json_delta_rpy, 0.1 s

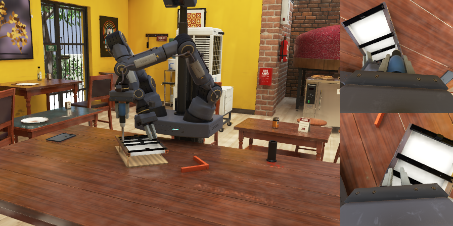R 357 17 88, 14 48 -86, 96 -27 0, 20. L 460 -91 202, -1 0 -100, 34 -94 0, 34. Base. Camera 1743 776 535, -88 -42 -20, -44 90 2

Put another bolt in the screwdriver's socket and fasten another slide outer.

{"left": {"grip": 0.22}}
